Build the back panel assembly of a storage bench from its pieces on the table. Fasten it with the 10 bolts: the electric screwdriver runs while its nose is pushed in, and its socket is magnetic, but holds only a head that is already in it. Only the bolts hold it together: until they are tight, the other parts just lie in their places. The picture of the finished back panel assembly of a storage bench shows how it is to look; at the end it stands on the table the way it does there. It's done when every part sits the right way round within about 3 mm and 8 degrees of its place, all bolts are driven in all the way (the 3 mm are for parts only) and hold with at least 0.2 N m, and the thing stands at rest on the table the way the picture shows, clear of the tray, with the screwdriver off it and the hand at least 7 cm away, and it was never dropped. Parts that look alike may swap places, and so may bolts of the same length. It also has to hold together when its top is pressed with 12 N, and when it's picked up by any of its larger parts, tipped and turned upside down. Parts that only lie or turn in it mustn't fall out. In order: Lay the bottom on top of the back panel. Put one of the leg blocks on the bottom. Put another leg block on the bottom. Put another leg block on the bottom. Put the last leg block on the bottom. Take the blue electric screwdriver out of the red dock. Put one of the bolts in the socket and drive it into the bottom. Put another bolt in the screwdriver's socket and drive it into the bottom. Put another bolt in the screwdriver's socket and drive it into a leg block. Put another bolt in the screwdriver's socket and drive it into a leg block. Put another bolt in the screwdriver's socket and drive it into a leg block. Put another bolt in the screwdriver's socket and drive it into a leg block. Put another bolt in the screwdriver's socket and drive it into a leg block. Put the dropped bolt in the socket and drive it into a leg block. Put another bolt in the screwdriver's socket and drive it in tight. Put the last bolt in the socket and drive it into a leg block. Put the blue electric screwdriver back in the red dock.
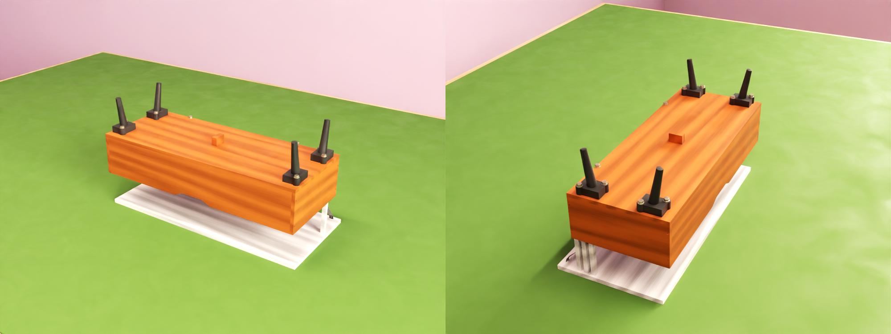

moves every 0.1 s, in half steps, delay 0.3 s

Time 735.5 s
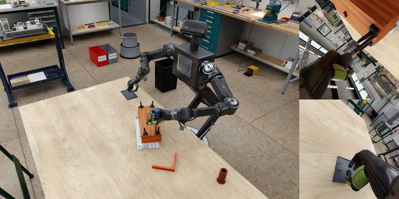C534 R465758665497600500402497479001t518535606i518559608m507543574r490540566l478539559e492715748 L499710508417513445553485416000t516457624i517447623m506458578r490462575l477464572e621698536

hold
hold
hold
hold
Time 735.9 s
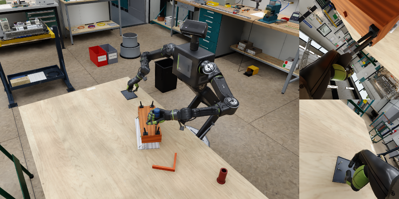C534 R465758665497600500402497479001t518535606i518559608m507543574r490540566l478539559e492715748 L499710508417513445553485416000t516457624i517447623m506458578r490462575l477464572e622698536

hold
L500508504
hold
hold
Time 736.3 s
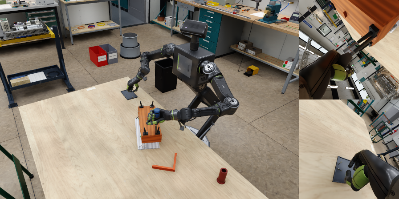C534 R465758665497600500402497479001t518535606i518559608m507543574r490540566l478539559e492715748 L499710508417513445553485416000t516457624i517447623m506458578r490462575l477464572e622698536

hold
L501508502
Lt501486495
hold
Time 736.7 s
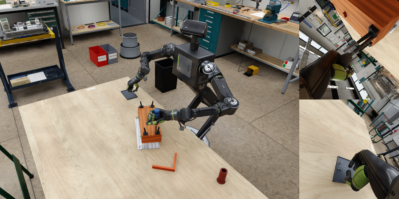C534 R465758665497600500402497479001t518535606i518559608m507543574r490540566l478539559e492715748 L499710508417513445553485416000t516457624i517447623m506458578r490462575l477464572e622698536

hold
Lt502486494
hold
hold
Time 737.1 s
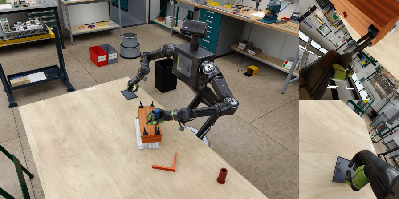C534 R465758665497600500402497479001t518535606i518559608m507543574r490540566l478539559e492715748 L499711508417513445553485416000t515457624i517447623m506458578r490462575l477464572e621698536

hold
hold
hold
hold
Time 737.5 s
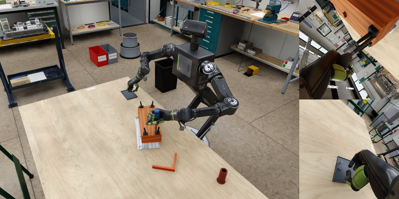C534 R465758665497600500402497479001t518535606i518559608m507543574r490540566l478539559e492715748 L499711508417513445553485416000t515457624i517447623m506458578r490462575l477464572e621698536

hold
hold
hold
hold
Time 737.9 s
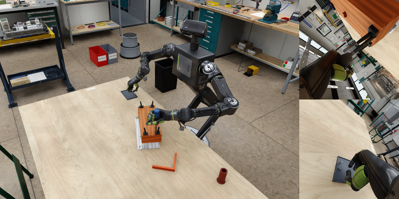C534 R465758665497600500402497479001t518535606i518559608m507543574r490540566l478539559e492715748 L499711508417513445553485417000t515457624i517447623m506458578r490462575l477464572e622698536

hold
hold
hold
hold
